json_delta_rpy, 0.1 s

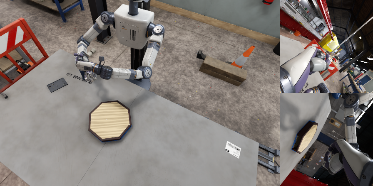R 608 -107 190, 95 26 -19, -26 97 0, 0, tips 18 39 106, 19 51 108, 7 45 63, -10 43 56, -22 41 51. L 568 -161 396, -56 -83 6, -82 55 -16, 0, tips 36 -65 102, 19 -35 72, 5 -33 72, -9 -28 68, -21 -28 67. Base. Camera 1071 446 1048, -51 -17 -84, -38 92 5

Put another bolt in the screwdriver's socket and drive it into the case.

{"right": {"thumb": {"thumb_x": -0.4, "thumb_y": 1.4, "thumb_z": -1.3}}}
